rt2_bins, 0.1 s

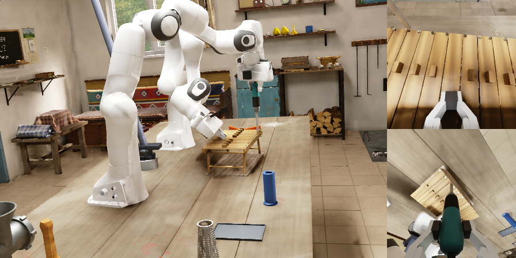R 493 112 312, 0 -2 -100, 71 -70 1, 31. L 354 18 131, 73 -1 -69, -1 -100 1, 0. Camera 720 -1784 579, -26 94 -22, 97 24 -9

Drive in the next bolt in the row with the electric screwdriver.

0 128 128 127 128 128 128 255 128 128 128 128 128 128 253
